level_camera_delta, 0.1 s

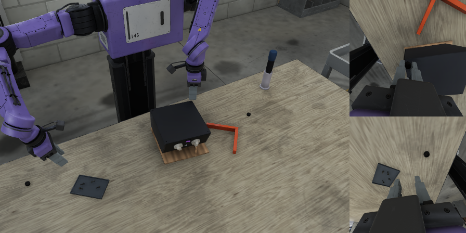R -383 825 678, 32 93 18, -49 0 87, 35. L 77 767 953, 0 100 0, -1 0 -100, 16. Base. Camera 919, 1 68 73, 100 -1 0

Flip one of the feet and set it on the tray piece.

R433518477489500520500 L500500500500500500485
